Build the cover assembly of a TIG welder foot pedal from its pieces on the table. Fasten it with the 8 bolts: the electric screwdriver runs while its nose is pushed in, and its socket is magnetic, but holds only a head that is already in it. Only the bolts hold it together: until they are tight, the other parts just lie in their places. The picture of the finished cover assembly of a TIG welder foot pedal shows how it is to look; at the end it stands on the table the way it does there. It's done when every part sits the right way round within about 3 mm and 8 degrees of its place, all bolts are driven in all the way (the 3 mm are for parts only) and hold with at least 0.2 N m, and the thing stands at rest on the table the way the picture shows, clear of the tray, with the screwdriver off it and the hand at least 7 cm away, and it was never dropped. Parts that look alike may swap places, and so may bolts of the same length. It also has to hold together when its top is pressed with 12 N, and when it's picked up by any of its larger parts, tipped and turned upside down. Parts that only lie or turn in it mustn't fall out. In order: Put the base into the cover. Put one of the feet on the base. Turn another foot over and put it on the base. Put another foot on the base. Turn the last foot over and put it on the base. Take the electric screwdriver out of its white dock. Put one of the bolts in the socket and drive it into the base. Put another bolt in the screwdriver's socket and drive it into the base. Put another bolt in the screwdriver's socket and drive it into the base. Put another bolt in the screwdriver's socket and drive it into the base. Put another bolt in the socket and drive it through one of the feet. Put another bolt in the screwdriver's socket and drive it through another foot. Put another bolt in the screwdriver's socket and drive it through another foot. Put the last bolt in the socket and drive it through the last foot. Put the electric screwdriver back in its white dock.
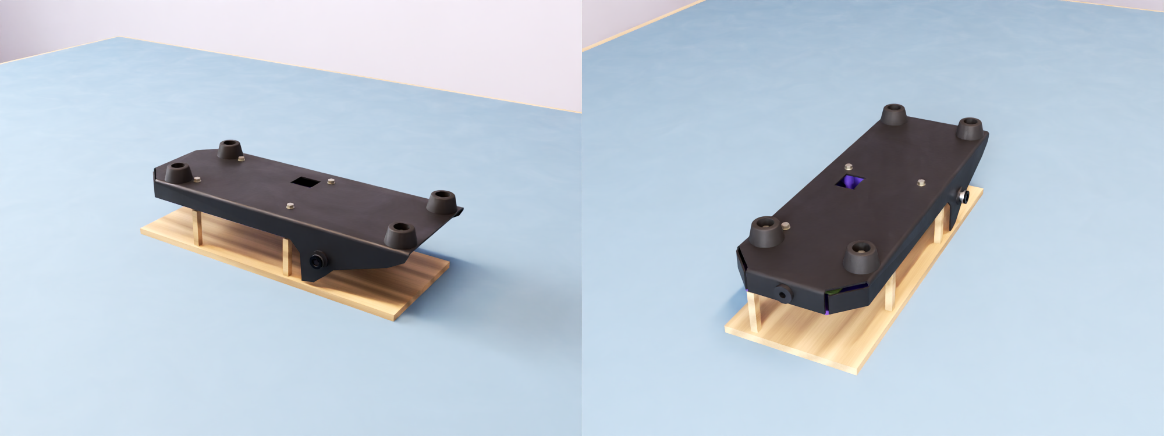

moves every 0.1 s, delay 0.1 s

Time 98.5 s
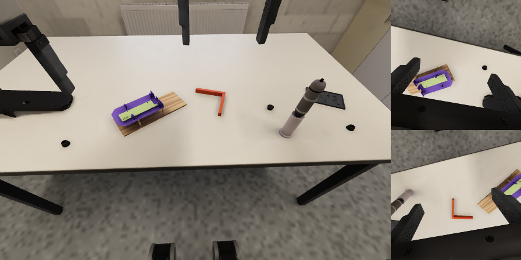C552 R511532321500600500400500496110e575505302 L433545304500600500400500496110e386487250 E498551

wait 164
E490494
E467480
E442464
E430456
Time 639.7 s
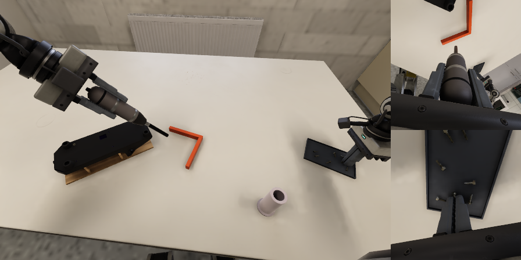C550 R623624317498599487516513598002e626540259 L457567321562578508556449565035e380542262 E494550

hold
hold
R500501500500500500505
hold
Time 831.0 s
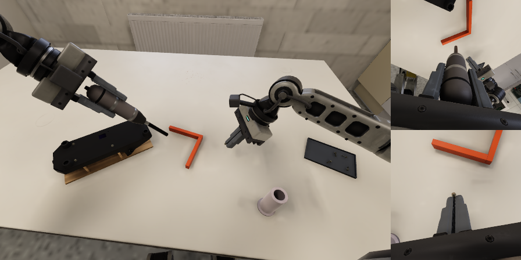C550 R519608324452587494485498599002e601567284 L457566321562578508556449565035e380543262 E494550

R447494500498502509500
R448494499498502509500
R449492499499501509500
R456489499499501509500
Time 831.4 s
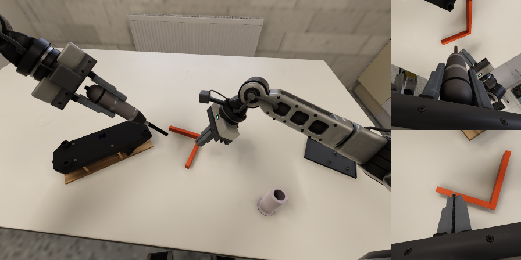C550 R497605324441580493487499599002e588573290 L457566321562578508556449565035e380543262 E494550

R466487500499501508500
R478487499499501505500
R488490499499501503500
R496494499500500501500
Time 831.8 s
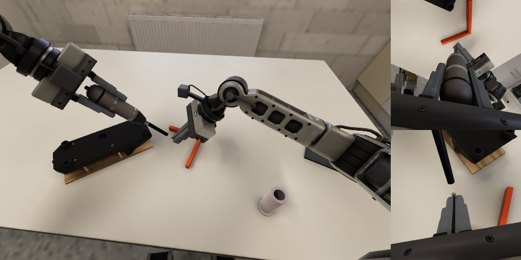C550 R484600324434574493489499599002e581574292 L457566321562578508556449565035e380543262 E494550

hold
hold
R500500500
hold
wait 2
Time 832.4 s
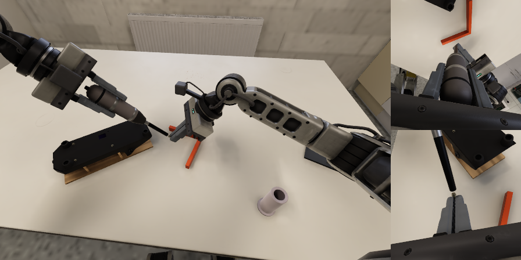C550 R483599324433574493488499599002e581574293 L457566321562578508556449565035e380543262 E494550

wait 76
L501500499503504500500
L502502499508510500500
L503502499512514501500
L502501499513515501500
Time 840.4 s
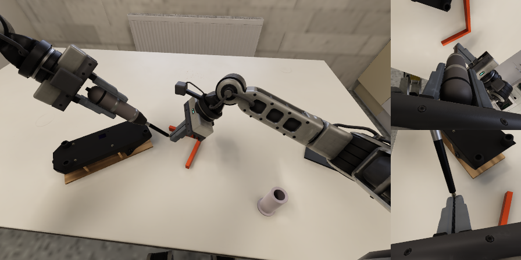C550 R483599324433574493488499599002e581574293 L458567320562578508566443549035e380544262 E494550

L501501500513515501500
L500501500512515501500
L501501499512515501500
L501501499512515501500
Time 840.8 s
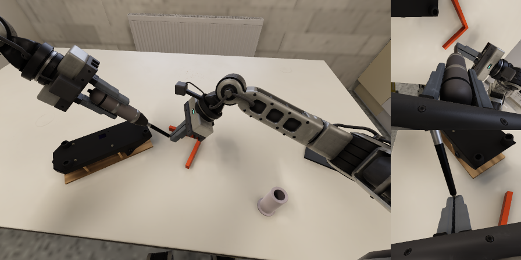C550 R483600324433574493488499599002e581574293 L458568320562578508574438525035e380545262 E494550

L501501499512515501500
L500501499512515501500
L500501499512516501500
L500501500512516501500
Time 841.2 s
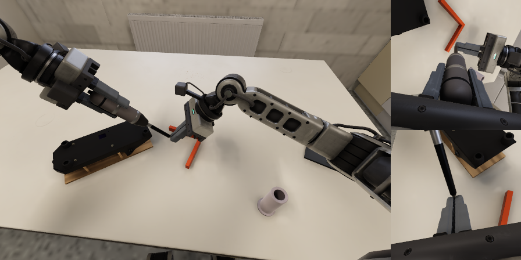C550 R483600324434574493488499599002e581574293 L458568320563577509578437496035e380546261 E494550

L500500501512515501500
L501500501512515501500
L501500500512515501500
L501500500513515501500
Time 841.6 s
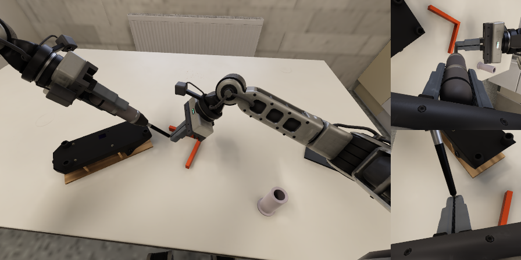C550 R483600324434574493488499599002e581574293 L458568320563577508575442468035e381547261 E494550

L501500499513516501500
L501500499513516501500
L501500499512515501500
L500500499512515501500
